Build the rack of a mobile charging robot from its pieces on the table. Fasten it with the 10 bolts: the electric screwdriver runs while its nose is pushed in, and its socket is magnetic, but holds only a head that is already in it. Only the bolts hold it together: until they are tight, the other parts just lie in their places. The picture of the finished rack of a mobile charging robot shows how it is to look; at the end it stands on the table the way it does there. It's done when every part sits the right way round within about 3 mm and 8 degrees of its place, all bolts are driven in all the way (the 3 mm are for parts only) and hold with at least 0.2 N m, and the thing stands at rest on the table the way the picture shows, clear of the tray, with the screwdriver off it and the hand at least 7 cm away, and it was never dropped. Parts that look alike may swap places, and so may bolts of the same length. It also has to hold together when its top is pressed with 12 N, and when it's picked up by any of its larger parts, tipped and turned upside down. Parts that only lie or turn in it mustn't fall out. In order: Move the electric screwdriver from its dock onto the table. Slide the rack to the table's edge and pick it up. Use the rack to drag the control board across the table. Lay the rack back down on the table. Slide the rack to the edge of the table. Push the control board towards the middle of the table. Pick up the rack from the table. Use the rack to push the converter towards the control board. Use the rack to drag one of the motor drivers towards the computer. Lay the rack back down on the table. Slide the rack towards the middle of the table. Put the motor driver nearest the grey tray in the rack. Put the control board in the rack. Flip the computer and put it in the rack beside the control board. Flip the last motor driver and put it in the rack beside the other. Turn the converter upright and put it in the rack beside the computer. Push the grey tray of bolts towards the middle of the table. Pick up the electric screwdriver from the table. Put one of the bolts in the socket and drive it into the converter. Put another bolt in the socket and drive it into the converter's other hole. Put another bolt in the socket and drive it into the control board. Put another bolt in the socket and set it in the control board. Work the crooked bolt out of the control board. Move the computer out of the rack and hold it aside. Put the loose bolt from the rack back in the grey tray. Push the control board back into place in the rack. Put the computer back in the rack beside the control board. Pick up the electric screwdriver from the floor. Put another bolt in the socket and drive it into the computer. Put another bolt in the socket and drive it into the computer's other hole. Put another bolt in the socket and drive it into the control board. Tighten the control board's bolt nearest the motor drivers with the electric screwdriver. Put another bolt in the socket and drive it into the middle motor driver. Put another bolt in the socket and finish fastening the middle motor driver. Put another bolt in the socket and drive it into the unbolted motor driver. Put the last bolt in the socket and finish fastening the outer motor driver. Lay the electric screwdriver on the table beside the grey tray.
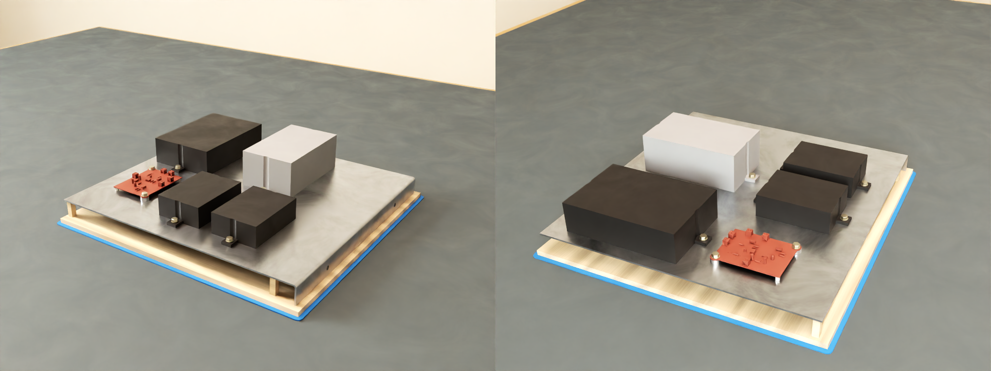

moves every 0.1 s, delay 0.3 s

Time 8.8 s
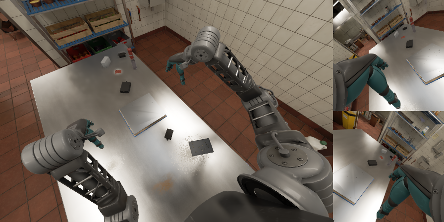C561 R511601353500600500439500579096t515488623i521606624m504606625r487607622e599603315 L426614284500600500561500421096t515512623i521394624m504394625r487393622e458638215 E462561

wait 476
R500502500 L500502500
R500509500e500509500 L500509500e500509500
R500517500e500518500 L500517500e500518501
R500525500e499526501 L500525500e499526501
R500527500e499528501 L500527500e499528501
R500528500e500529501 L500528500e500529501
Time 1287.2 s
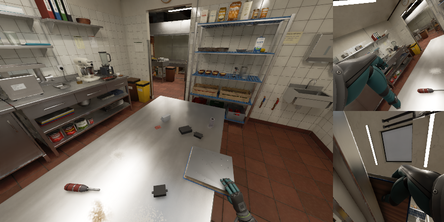C530 R582671335472499596482402494018t517523624i521557625m504555624r488553621e611640223 L385563257479587545534550420096t515512623i522394624m504394625r488393622e408551127 E454530

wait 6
R501502501499500499500t500530490i499484494m500495498r500498499
Rt500505499i500497499m500499500r500499500
Rt500498500i500501500m500501500r500502500
R500502501t500496500i500503500m500503500r500503500
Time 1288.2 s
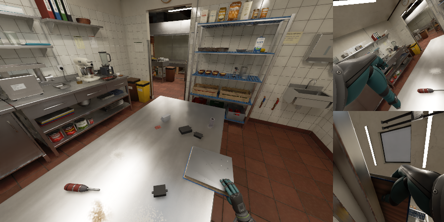C531 R583672336472497596483402492018t517524624i521558625m504556624r488553621e613641226 L386564257479587545534550421096t515512623i522394624m504394625r488393622e411551127 E454530

Rt499494499i500509499m500510499r500511500
Rt498485499i500522498m500523499r500524500
Rt498486500i499526499m501527500r500527500
Rt499491500i499516500m500518501r500519500
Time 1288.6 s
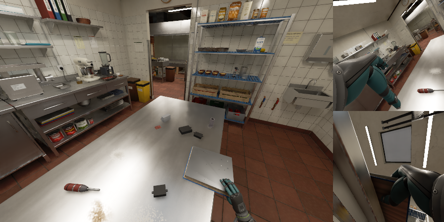C531 R583672336472498596483402493023t518521624i522561626m504558625r488556621e613641226 L386564257479587545534550421096t515512623i522394624m504394625r488393622e411551127 E454530

Rt499498501m500507501
Ri500499500
Rt500501500
hold
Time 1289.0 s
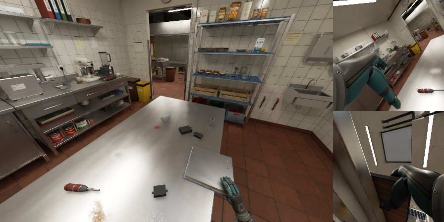C531 R583673337472498596483402493063t516507624i521586625m504585625r488583621e613641226 L386564257479587545534550421096t515512623i522394624m504394625r488393622e411551127 E454530

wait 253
Re491505495
Re481509490
Re475512489
R502500499e477510490
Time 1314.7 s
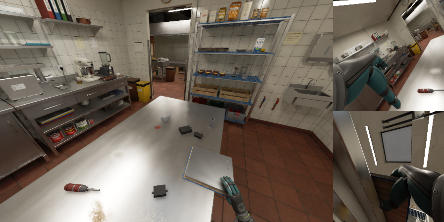C531 R583673337472498596483402493063t515508624i521585625m504586625r488585621e613641226 L386564257479587545534550421096t515512623i522394624m504394625r488393622e411551127 E454530

R511500496e484506491
R520500492
R527500489
R530500488
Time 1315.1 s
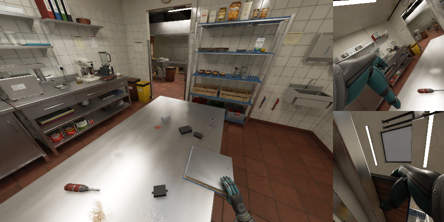C530 R582672335472498596483402493063t515508624i521585625m504586625r488585621e603645221 L384563257479587545534550420096t515512623i522394624m504394625r488393622e409551126 E454530

R531500489
R530500489
R530499489
R529497490499501500500
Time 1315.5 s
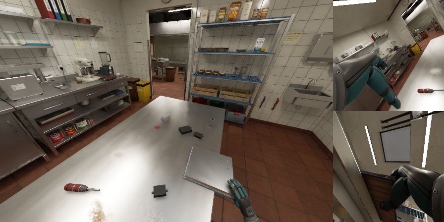C530 R592672331472499596483402493063t515508624i521585625m504586625r488585621e604643219 L385563257479587545534550420096t515512623i522394624m504394625r488393622e408551126 E454530

R523491496495504501500
R517484504490507502500
R512478509486509503500
R511475512485510502500
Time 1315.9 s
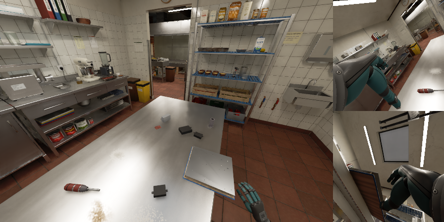C530 R604672326472499596483402494063t515508624i521585625m504586625r488585621e608640218 L385563257479587545534550420096t515512623i522394624m504394625r488393622e408551126 E454530

R511474513484511502500
R510473513484512503500
R510473513485512503500
R509473513485511503500
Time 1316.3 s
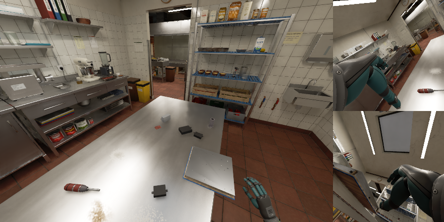C530 R611664330483515597486402513063t515508624i521585625m504586625r488585621e609633208 L385563257479587545534550420096t515512623i522394624m504394625r488393622e409551126 E454530

R510474514484511503500
R510474515484511503500
R510474514485511502500
R510474513485511502500
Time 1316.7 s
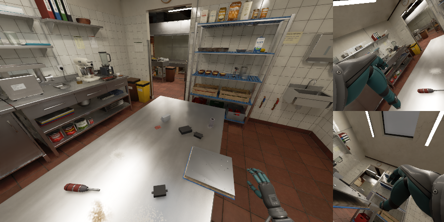C530 R616654335498536593494407536063t515508624i521585625m504586625r488585621e607628200 L384563257479587545534550420096t515512623i522394624m504394625r488393622e409551126 E454530

R511474512484510503500
R513473511484510503500t500494500i500506500m500506500r499507500e500513515
R516468509484509503500e520500517
R520464507484509503500t500494500i500506500m500505500r500506500e540481518
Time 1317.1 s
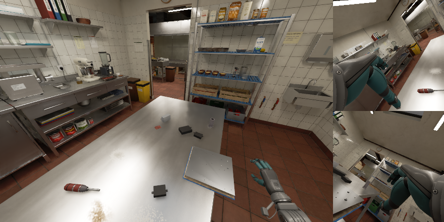C530 R621644340509556582505417556063t515508624i521585625m504586625r488585621e603630199 L384563257479587545534550420096t515512623i522394624m504394625r488393622e408551126 E454530

R524460505485507503500t500488500i500509501m500512500r500512500e547470519
R526460502486505503500t500494500i500506500m500506500r500506500e539475521
R520468500488503502500t500489499i500511499m500512500r500512500e525487520
R512478499492502502500r500507500e513496516
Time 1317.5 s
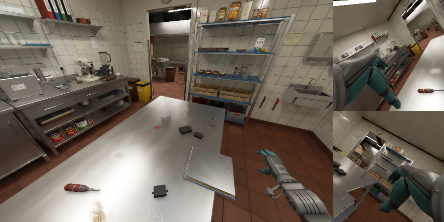C530 R628632343515574565517433572074t515502624i521591625m504591625r487592621e611629205 L384563257479587545534550420096t515512623i522394624m504394625r488393622e409551126 E454530

R506489499496501501500r500506500
hold
Rt500499500r500501500
hold
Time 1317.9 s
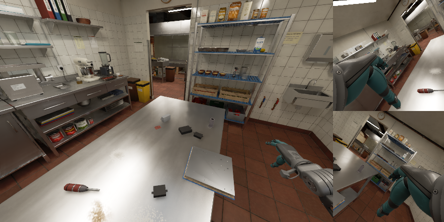C531 R637620345515584551523446581096t515490623i521605625m504604626r487605622e625622214 L386564257479587545534550421096t515512623i522394624m504394625r488393622e411551127 E454530

hold
hold
hold
hold
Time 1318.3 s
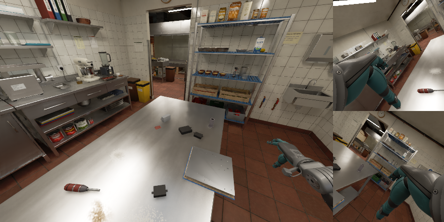C530 R636619343515585550524448582096t515488623i521604625m504606626r487607622e624622213 L385564257479587545534550420096t515512623i522394624m504394625r488393622e408551126 E454530

R500497501 L500497500
R500490500e499493501 L500490500e500491500
R500482500e498484501 L500481500e500481500
R500476500e498476500 L500476500e500474500
R500477500e500475500 L500477500e500475500
R500479500e500478499 L500480500e500479500
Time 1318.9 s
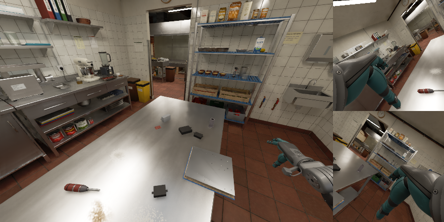C530 R636617343515585550524447582096t515488623i521604625m504606626r487607622e624621214 L385562257479587545534550420096t515512623i522394624m504394625r488393622e409550127 E454530

R500487500 L500486500
R500495500
hold
hold
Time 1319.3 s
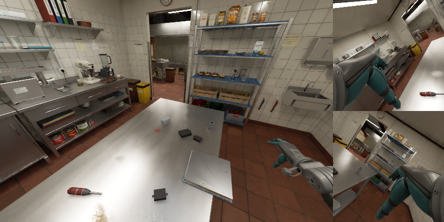C531 R636618344515585550523447582096t515488623i521604625m504606626r487607622e624622214 L385563255478587545535550421096t515512623i522394624m504394625r488393622e410550125 E454530

hold
L500500500
hold
hold
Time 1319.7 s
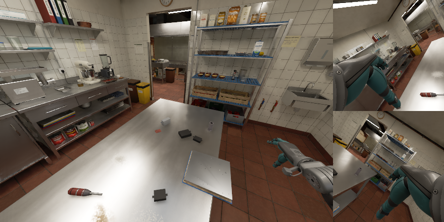C531 R636618344515585550523447582096t515488623i521604625m504606626r487607622e625622214 L385563255478587545535550421096t515512623i522394624m504394625r488393622e410551125 E454530

hold
R499500501
R498500502 B500500498
R496500503500499500500 B500500496
R494500504 B500500495
R493500505500498500500 B500500494
R491499506500498500500 B500500492
R489500507500498500500 B499500490
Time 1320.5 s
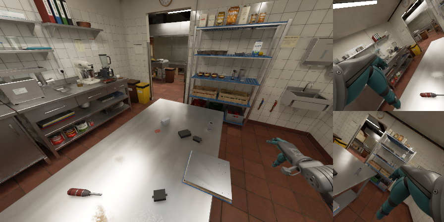C531 R636618344515585550523447582096t515488623i521604625m504606626r487607622e625623215 L385563256479587545535550421096t515512623i522394624m504394625r488393622e410551125 E454530

R487500509500498500500 B499500488
R486500509500497500500 B499500487
R485499510500497500500 B500500485
R483500511500497500500 B500499484
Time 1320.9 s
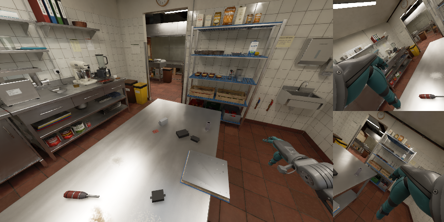C531 R632618346514585551521447582096t515488623i521604625m504606626r487607622e626623217 L385563256479587545534550421096t515512623i522394624m504394625r488393622e410551125 E454530

R481500512500497500500 B500499483
R480499513500496500500 B499500482
R478500512500496500500 B499500480
R477501512500496500500 B499500479
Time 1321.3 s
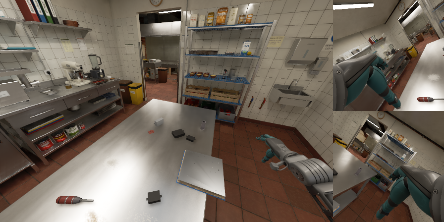C530 R625616352512585551517447583096t515488623i521604625m504606626r487607622e627623224 L385561258479587545534550421096t515512623i522394624m504394625r488393622e409549128 E454530

R476500514500495500500e503500517 B499500478
R474500514500495500500 B499499478
R473500513500495500500 B499499477
R472500514500495500500 B499500476
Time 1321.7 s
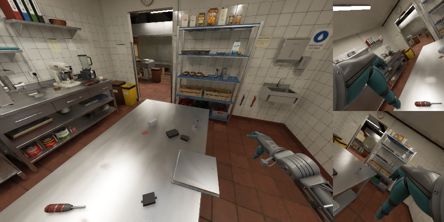C530 R618616356509585552513447584096t515488623i521604625m504606626r487607622e629624229 L386561257479587545534550420096t515512623i522394624m504394625r488393622e410549127 E454530

R471500513500495500500 B499500475
R470500513500495501500e503500522 B500499475
R470499513500495500500 B499499475
R470499513500495500500 B499500474
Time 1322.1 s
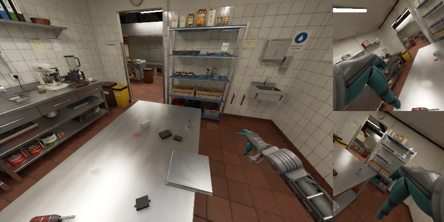C531 R607617366505585552506447585096t515488623i521604625m504606626r487607622e631626241 L386562260479587545535550421096t515512623i522394624m504394625r488393622e411550129 E454530

R469501510500495500500 B499500474
R468501510500495500500 B499499474
R468499511500495500500e501498524 B499499474
R469499511500494500500 B499500474
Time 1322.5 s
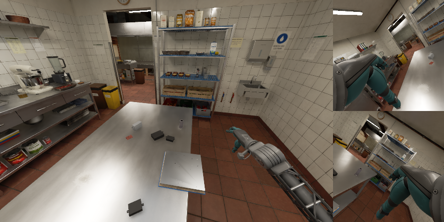C531 R594619366501585553501447585096t515488623i521604625m504606626r487607622e631629246 L386564255479587545535550421096t515512623i522394624m504394625r488393622e410552125 E454530

R469500509500494500500 B499500474
R468501507500495500500 B499499475
R469500507500495500500 B499499476
R471499507500495500500e498495522 B499499476
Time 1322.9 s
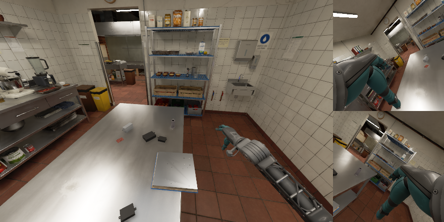C531 R580618374497585553494447585096t515488623i521604625m504606626r487607622e631627259 L386563257478587545535550421096t515512623i522394624m504394625r488393622e411551127 E454530

R471500506500495501500 B500499477
R471500506500496501500 B500500477
R472500505500496500500 B499500478
R473500503500496500500 B499499479
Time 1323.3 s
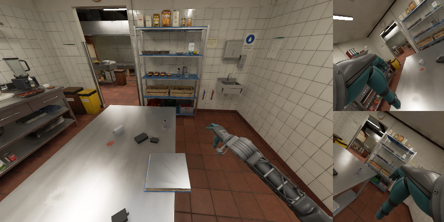C530 R562618373494585552489447584096t515488623i521604625m504606626r487607622e623626263 L379563255479587545534550420096t515512623i522394624m504394625r488393622e403551125 E454530

R476500503500496500500e498492518 B499499481
R478499504500496500500 B499500482
R478500502500496500500 B500500483
R479501501500497500500 B500499484
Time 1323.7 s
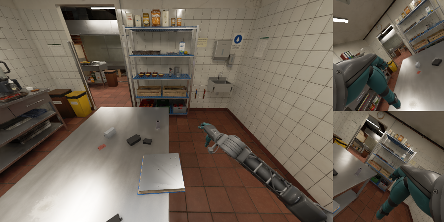C531 R556620378490585552484447583096t515488623i521604625m504606626r487607622e628626276 L385565258479587545534550420096t515512623i522394624m504394625r488393622e409552128 E454530

R481499502500497500500 B500499485
R484499502500497500500 B499500487
R486500501 B499500488
R487501500500498500500 B500499490
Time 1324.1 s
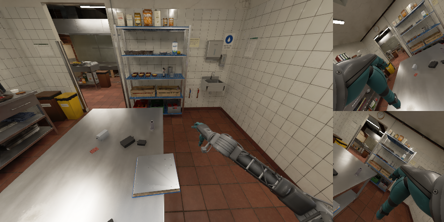C530 R548620379488585551479447582096t515488623i521604625m504606626r487607622e628623282 L387565256478587545535550421096t515512623i522394624m504394625r488393622e412552126 E454530

R490500501 B500499492
R492499502500498500500 B500500493
R494501499 B500500495
R495500499 B500500496
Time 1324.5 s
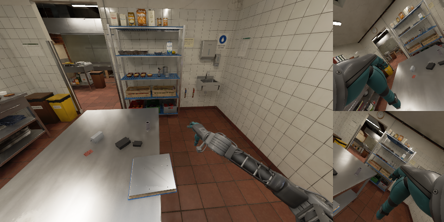C530 R538618380487585551478447582096t515488623i521604625m504606626r487607622e622620286 L381563260479587546533550420096t515512623i522394624m504394625r488393622e404551129 E454530

R497499501
hold
hold
hold
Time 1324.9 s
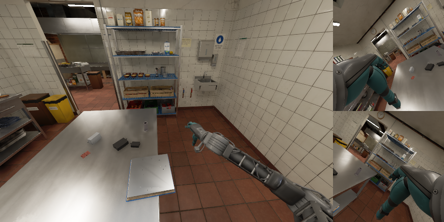C530 R535618380486585551476447582096t515488623i521604625m504606626r487607622e621619288 L381563259479587546533550420096t515512623i522394624m504394625r488393622e404551129 E454530

hold
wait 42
Le496508501
Le493515503
Le492518503
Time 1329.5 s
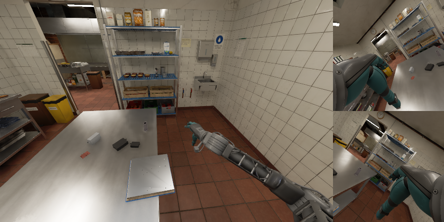C530 R537617383484585550473447581096t515488623i521604625m504606626r487607622e626617295 L388562257478587545536550421096t515512623i522394624m504394625r488393622e415549128 E454530

Le493517503
Le493516504
Le494515504
Le494515504
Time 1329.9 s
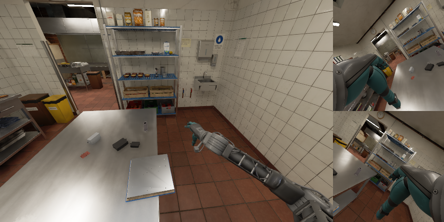C530 R537617383484585550473447581096t515488623i521604625m504606626r487607622e626617295 L388562257478587545536550421096t515512623i522394624m504394625r488393622e413554128 E454530

Le494515505
Le495514505
Le495514505
Le495514506
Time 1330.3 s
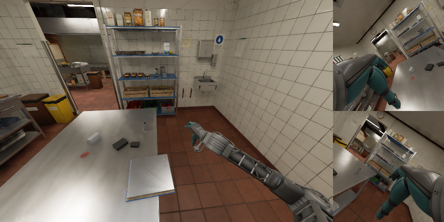C530 R537616383484585550473447581096t515488623i521604625m504606626r487607622e626617295 L388561257478587545536550421096t515512623i522394624m504394625r488393622e410560130 E454530

Le495514506
Le496515507
Le496516507
Le495517508
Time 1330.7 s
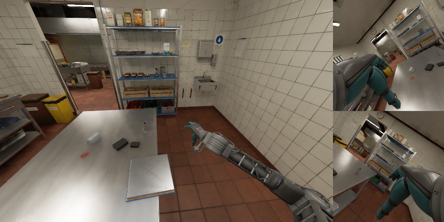C530 R537617383484585550473447581096t515488623i521604625m504606626r487607622e626617295 L387562257478586545536550421096t515512623i522394624m504394625r488393622e408566132 E454530

Le495516509
Le496517509
Le496520511
Re500500500 Le496521514
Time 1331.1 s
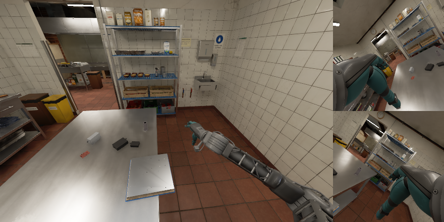C530 R537619379485585550475447581096t515488623i521604625m504606626r487607622e625620289 L386564255478586545535550421096t515512623i522394624m504394625r488393622e403575132 E454530

Le496522516
Le497522516
Le498526519
L500499500e499527523
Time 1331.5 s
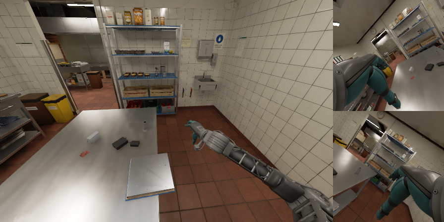C531 R536617379485585550474447581096t515488623i521604625m504606626r487607622e624619290 L385562255478587545535550421096t515512623i522394624m504394625r488393622e401581137 E454530

Le500528526
Le501529529
Le503529532
Le505528534
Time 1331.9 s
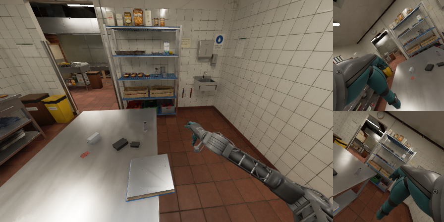C530 R537616383484585550473447581096t515488623i521604625m504606626r487607622e626617295 L388561257478586545536550421096t515512623i522394624m504394625r488393622e403590147 E454530

Le508527536
Le509523535
L500500500
Le502505509
